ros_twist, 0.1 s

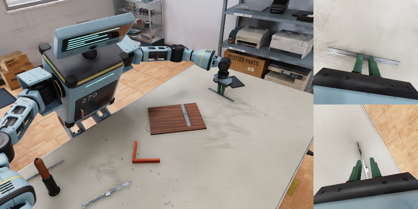R 574 -580 48, -7 -16 -99, -40 -90 17, 25. L 487 677 17, 0 0 -100, -98 19 0, 17. Base. Camera 1059 -503 851, -57 57 -59, 73 68 -5

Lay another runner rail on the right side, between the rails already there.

right_twist: {linear: {x: 0.010, y: 0.006, z: -0.020}, angular: {x: 0.25, y: -0.11, z: 0.00}}
right_gripper: {position: 0.016}
left_twist: {linear: {x: 0.000, y: 0.000, z: 0.000}, angular: {x: 0.00, y: 0.00, z: 0.00}}
left_gripper: {position: 0.000}
cmd_vel: {linear: {x: 0.000, y: 0.000}, angular: {z: 0.00}}
